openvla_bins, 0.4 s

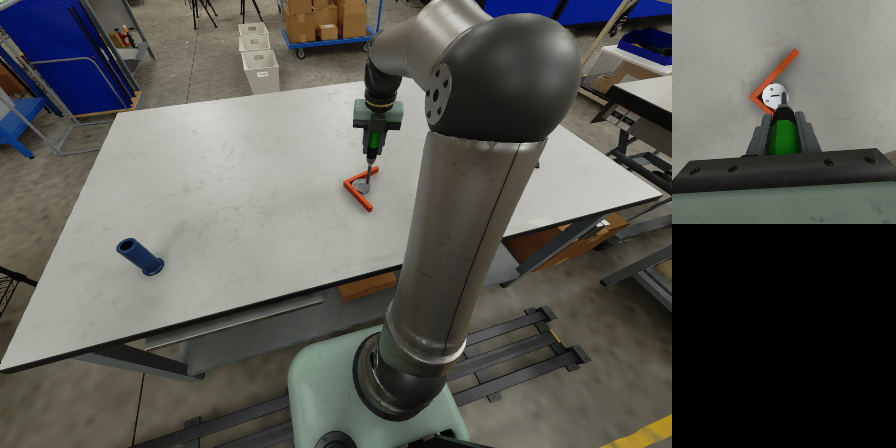R 97 -200 658, 0 58 81, 99 9 -6, 27. Base. Camera 550, 0 -60 -80

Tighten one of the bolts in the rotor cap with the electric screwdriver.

128 128 128 128 128 128 0 128 128 128
